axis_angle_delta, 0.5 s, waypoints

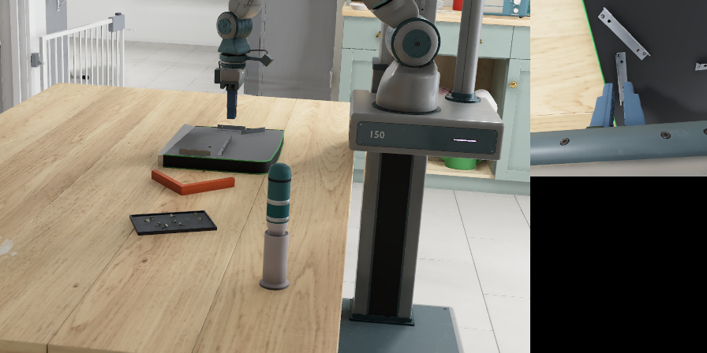R -17 -430 74, 0 0 -100, 100 -1 0, 10. Base. Camera 2161 -149 581, -95 -8 -29, -10 99 4

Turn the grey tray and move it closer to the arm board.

position: 4.6 0.2 2.2; rotation: -0.01 0.00 1.00 3.7
base: 0.0 0.0 0.0
